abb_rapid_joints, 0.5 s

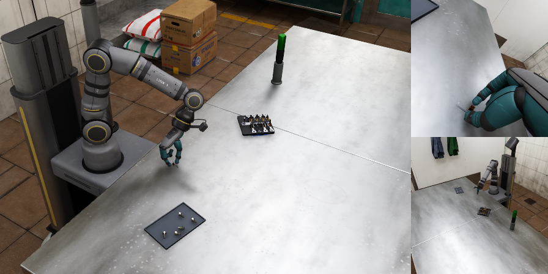R joints -42 3 -17 118 -26 85 158, 348 35 13, 18 -7 -98, -51 -86 -4, 5, tips 13 26 104, 13 52 105, 6 37 62. Torso joints 310. Base. Camera 998 -835 949, -41 68 -61, 85 52 1
MoveAbsJ [-42.5,3.1,-17.1,118.2,-25.7,85.2,158.2], vmax, fine, tool0;
g_MoveTo 5.3;
Set_thumb [12.5,26.4,104.3];
Set_index [12.8,52.0,105.4];
Set_middle [5.5,36.6,61.9];
Set_torso [309.5];
Set_base [0.0,0.0,0.0];

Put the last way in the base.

MoveAbsJ [-42.4,3.1,-17.1,118.3,-25.7,85.0,158.2], vmax, fine, tool0;
g_MoveTo 0.0;
Set_thumb [12.6,33.2,104.3];
Set_index [14.0,42.8,105.0];
Set_middle [5.5,36.6,61.5];
